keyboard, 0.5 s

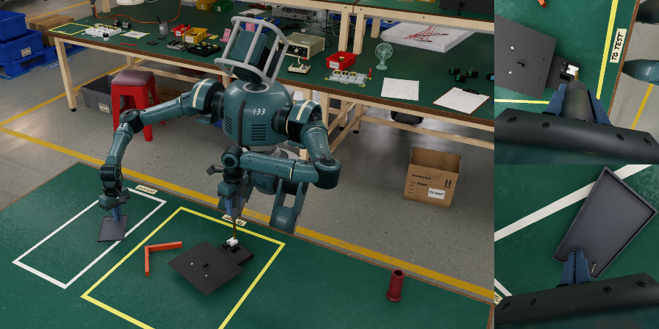R -513 1187 1507, 0 100 0, -64 0 -77, 2. L -54 1028 1353, 0 100 1, 63 0 77, 37. Base. Camera 1202, 0 53 85, 100 1 0

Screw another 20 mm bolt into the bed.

R> x2 L> f5 s2 x37
